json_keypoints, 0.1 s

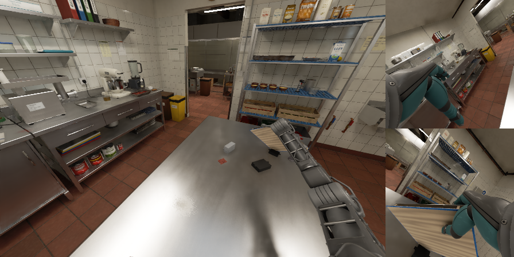R 334 -995 1028, 5 -54 -84, 6 -84 55, 18, tips 16 23 124, 21 57 125, 4 56 125, -11 55 121. L 569 241 1212, 47 -17 -87, -80 32 -50, 96, tips 15 12 123, 22 -106 124, 4 -106 125, -12 -107 122. Base. Head -46 30. Camera 223 -64 1469, 60 -62 -50, -71 -70 0
{"right": {"points": [329.0, -929.3, 1129.0, 333.3, -978.5, 1017.9, 335.7, -1010.6, 1038.9], "thumb": [16.3, 23.2, 124.4], "index": [21.2, 57.0, 125.2], "middle": [4.1, 56.3, 124.9], "ring": [-11.4, 54.8, 120.5]}, "left": {"points": [512.2, 261.6, 1315.8, 522.0, 259.4, 1182.9, 615.3, 222.2, 1241.0], "thumb": [15.0, 12.2, 123.0], "index": [21.6, -105.6, 124.1], "middle": [4.1, -105.9, 125.3], "ring": [-12.3, -106.7, 122.0]}, "base": [0.0, 0.0, 0.000], "head": [-0.795, 0.529]}

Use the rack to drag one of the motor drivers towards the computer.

{"right": {"points": [313.2, -923.7, 1139.6, 321.4, -973.7, 1030.2, 323.6, -994.1, 1042.3], "thumb": [20.8, 69.9, 102.5], "index": [18.9, 30.3, 110.6], "middle": [4.7, 46.3, 119.9], "ring": [-10.9, 48.0, 117.6]}, "left": {"points": [512.5, 261.0, 1315.7, 522.5, 258.6, 1182.9, 615.5, 221.7, 1240.9], "thumb": [15.1, 12.3, 123.3], "index": [21.5, -105.1, 124.5], "middle": [4.1, -105.6, 125.3]}, "base": [-0.2, -0.1, 0.000]}
